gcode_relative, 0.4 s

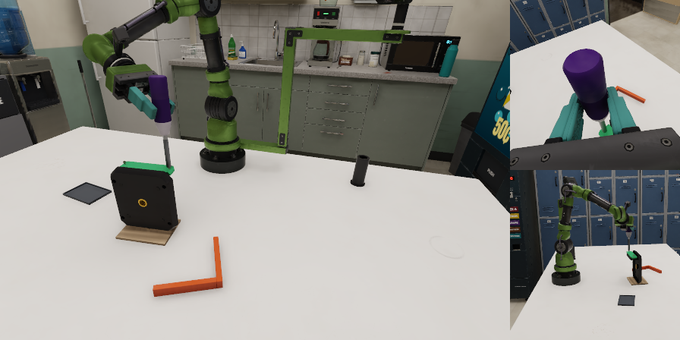R 370 10 305, 31 83 -47, 94 -35 1, 35. Camera 877 353 468, -86 -22 -47, -26 96 3

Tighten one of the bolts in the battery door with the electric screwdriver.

G91 G1 X0.5 Y0.6 Z-2.3 A0.0 B0.0 C0.0 S25.4
